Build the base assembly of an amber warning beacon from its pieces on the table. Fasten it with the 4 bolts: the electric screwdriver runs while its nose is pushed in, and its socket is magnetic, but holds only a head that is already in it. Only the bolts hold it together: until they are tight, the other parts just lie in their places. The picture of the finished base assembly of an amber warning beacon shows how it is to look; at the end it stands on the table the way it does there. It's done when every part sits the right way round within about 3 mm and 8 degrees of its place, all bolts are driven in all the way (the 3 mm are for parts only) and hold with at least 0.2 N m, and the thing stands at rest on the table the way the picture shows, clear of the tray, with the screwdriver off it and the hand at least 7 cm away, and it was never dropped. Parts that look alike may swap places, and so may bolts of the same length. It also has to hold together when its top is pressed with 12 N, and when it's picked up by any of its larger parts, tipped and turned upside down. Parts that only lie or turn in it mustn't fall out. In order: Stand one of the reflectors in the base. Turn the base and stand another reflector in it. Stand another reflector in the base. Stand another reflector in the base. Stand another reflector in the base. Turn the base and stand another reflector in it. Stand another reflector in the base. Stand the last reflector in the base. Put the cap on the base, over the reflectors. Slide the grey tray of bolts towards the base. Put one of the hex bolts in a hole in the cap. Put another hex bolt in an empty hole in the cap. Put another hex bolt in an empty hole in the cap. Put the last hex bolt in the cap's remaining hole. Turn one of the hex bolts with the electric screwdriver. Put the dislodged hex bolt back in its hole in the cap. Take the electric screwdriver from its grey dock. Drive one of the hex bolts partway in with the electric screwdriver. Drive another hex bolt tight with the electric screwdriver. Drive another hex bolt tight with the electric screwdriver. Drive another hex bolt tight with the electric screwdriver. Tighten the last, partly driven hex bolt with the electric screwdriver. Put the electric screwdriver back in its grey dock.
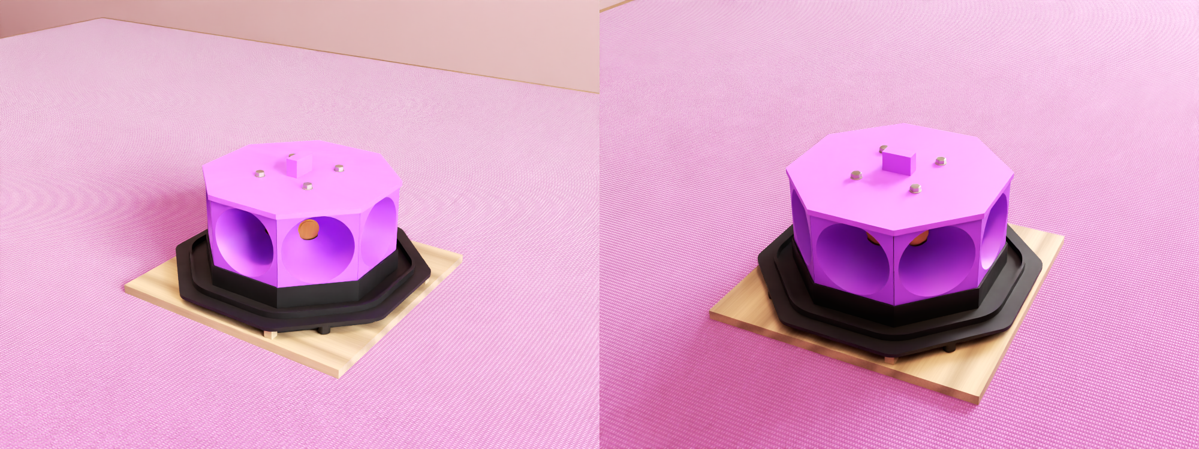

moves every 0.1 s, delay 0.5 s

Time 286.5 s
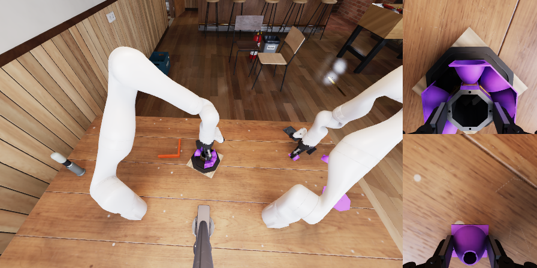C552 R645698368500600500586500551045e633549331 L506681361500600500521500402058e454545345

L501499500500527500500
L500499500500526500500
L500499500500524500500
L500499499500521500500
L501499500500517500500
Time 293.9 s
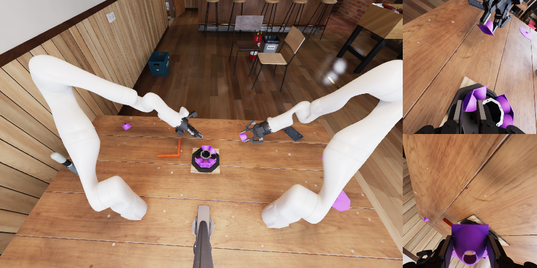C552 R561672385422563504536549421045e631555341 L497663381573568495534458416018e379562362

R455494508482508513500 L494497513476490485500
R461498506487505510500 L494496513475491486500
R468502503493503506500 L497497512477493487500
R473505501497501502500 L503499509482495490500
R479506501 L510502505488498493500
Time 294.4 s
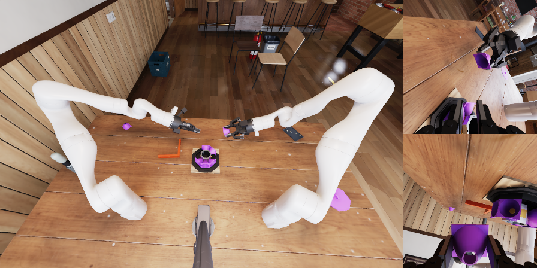C552 R535667391408539505504520402045e631567355 L493661388589545495537421451018e358587366

R486504501 L517502502494499496500
R493503501 L518503500
R497502500 L514502499
L508502500
hold
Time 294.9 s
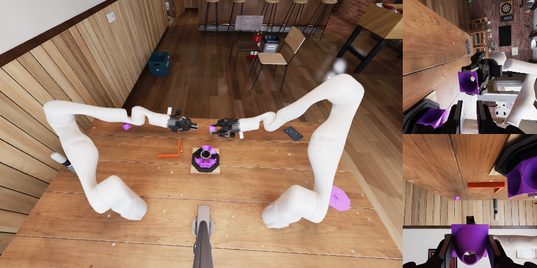C552 R515666394404526506494500400045e626578365 L492660394598521495521402493018e349610367

hold
hold
hold
hold
hold
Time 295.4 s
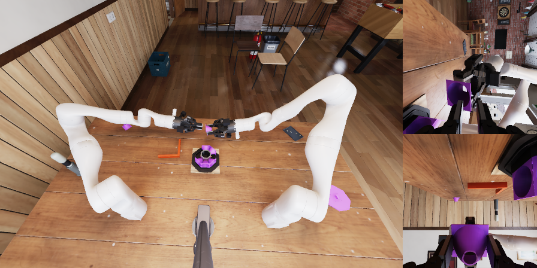C552 R511667394404526506494500400045e624580367 L499661395598517495517402499018e353616372

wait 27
L501500500
L503500500499500500500
L507501500
L510502500
L511503500499501499500
L510503501
L510502501
L509501500
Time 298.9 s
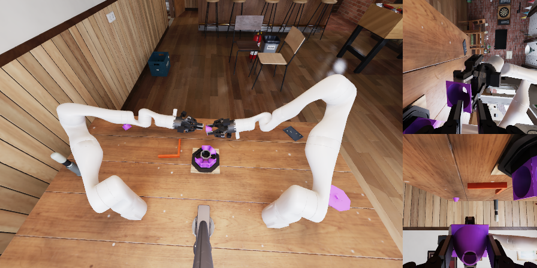C552 R511667394404526506494500400045e624579367 L499661395598517495517402499018e353616373

L507501499
L504501499
hold
hold
L500500500500500500482
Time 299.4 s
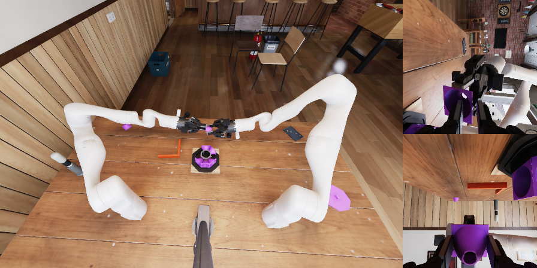C552 R511667394404526506494500400045e624579367 L505662395598517494517401500018e357619376

hold
hold
hold
hold
hold
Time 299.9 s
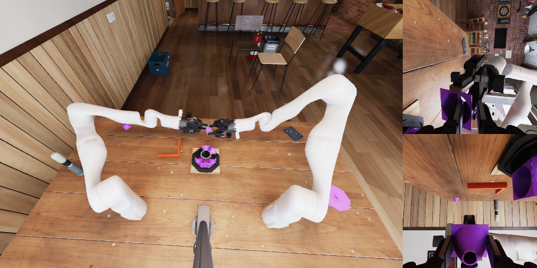C552 R511667394404526506494500400045e624579367 L507662395598517494517401500018e359620377

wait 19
R500500499500500500521
hold
hold
R500500501
L500500500
R502499501
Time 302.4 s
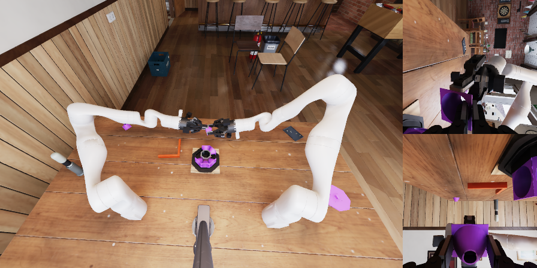C552 R511667394404526506494500400045e624580367 L507662395598517494517401500004e359620377

R504499500
R511497500
R518496498 L499500500
R525494499 L496499499
R528494498500500499500 L493498499500501501500
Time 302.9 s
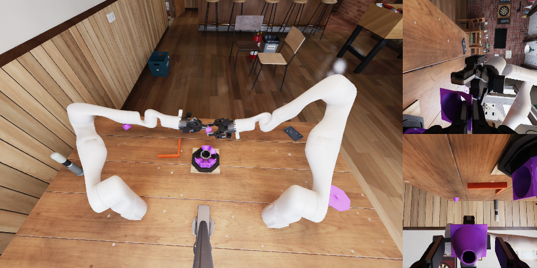C552 R511667394404526506494500400066e624580367 L507662395598517494517401500004e359620377

R535497497500500496500 L490496496501506503500
R540500493499500494500 L488494492502512504500
R540502493499500492500 L487492489503516505500e515465503
R537504493499499492500 L487493487503519506500
R535504494500499492500 L487493486503520507500
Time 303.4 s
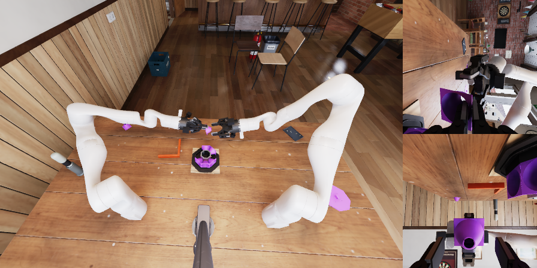C552 R518665394404526506494500400066e628577364 L506662395598517494517401500004e358620377

R537506494500500492500 L487494485503521507500
R537505493499499491500 L486495485503522507500
R540506492499499490500 L486504486503522506500
R544505493499499489500 L487516487502521505500
R548506492499500489500 L489529487501519504500
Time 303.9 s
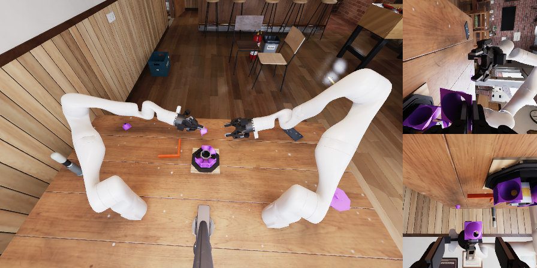C552 R538665391407537506494500400066e631566354 L500659391594524475523403492004e363605377

R549506492500500489500 L492537488501516504500
R549506490499499489500 L497537488501512503500e520524515
R549505490499499488500 L503531488501508502500
R549506491499499488500e500490486 L507524488
R549506491499500489500 L509518489
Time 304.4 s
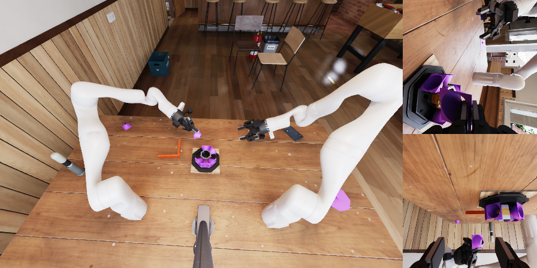C552 R559668387415552505494500400066e631557345 L492660383575536445528407477004e377596383

R550507491499500489500 L507513491
R549506491500499489500 L506508493
R549506491499499488500 L503504497
R548506491499500488500
R548506492499500488500
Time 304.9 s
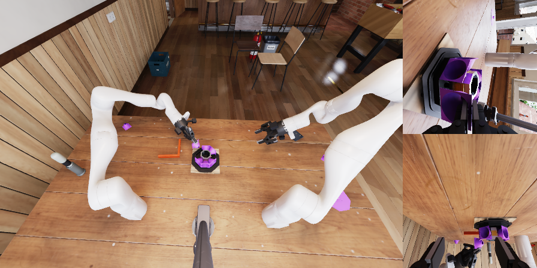C552 R585670382427568505494501400066e630551336 L491676377562539432527408471004e387607390

R549506491499500488500
R549506491499499489500
R549506491500500489500
R548507491500500488500
R548506491499500488500
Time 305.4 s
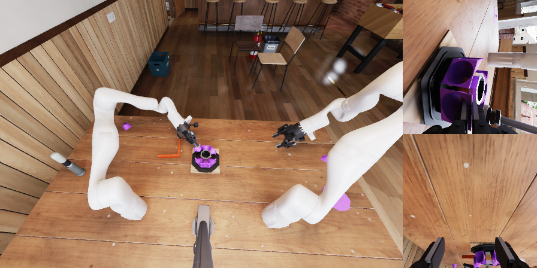C552 R608673377440580504494500400066e630548332 L494680374562540433527408471004e388609390

R549505490499500488500
R550506490499500489500
R550505491499500489500
R550505491499500488500
R549505491500500488500
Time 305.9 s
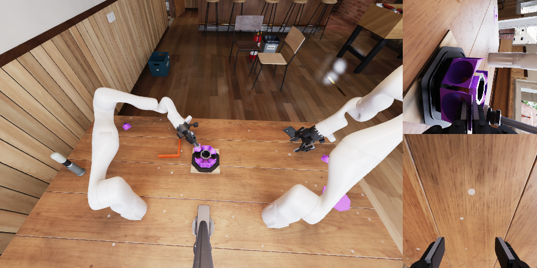C552 R637677371459591503494501400066e631547330 L494680374562540433527408471004e388609390

R550506491500500488500
R548506492499500489500
R545504493499500489500
R535504494499500491500
R523502496500500494500
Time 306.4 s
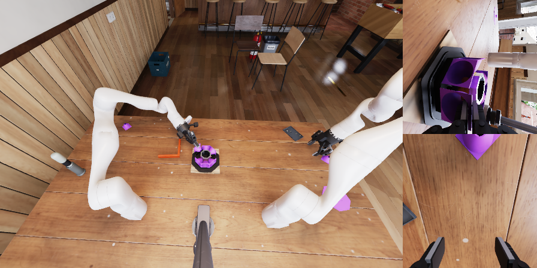C552 R663680366479598502494500400066e634549330 L494680374562540433527408471004e388609390

R511502498500500497500
R505501498
R501500500
hold
hold
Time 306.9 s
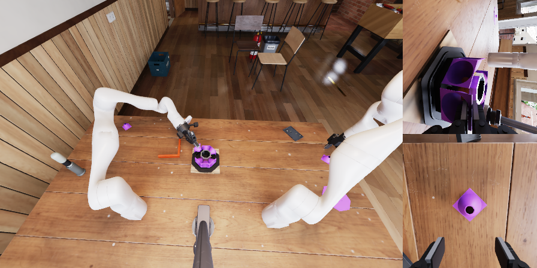C552 R687682362497600501494501400066e637552331 L494680374562540433527408471004e388609390

hold
hold
hold
hold
hold
hold
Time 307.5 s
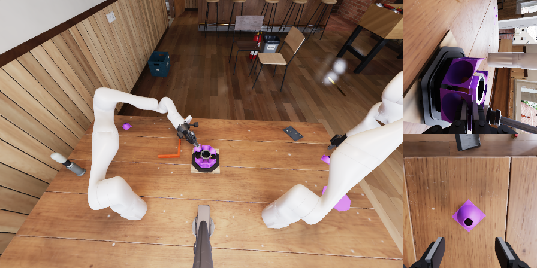C552 R690683361500600501494501400066e638552331 L494680374562540433527408471004e388609390

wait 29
R500501500500498500500e503500497 L501501500499501500500
R501502500500496500503 L503501499497501499500
R502503500500492500500 L504502497
R502505500500488500496 L503503497
R503507499500484500500 L503503497
R502508500500482500491 L502502498
R503507501500482500500 L501501498
R503507501500482500500 L501501499
R503508500500482500500 L501501499
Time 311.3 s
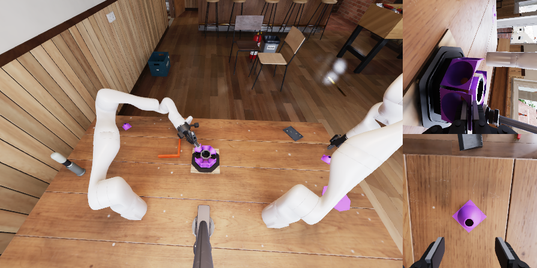C552 R690683361500600501499501400066e639552330 L495681374562538431526407473004e389611391

R502508500500482500500 L501501499
R504507500500482500500
R503507501501482500500 L501501499
R503508500501484500500
R502508500500487500500 L500501500
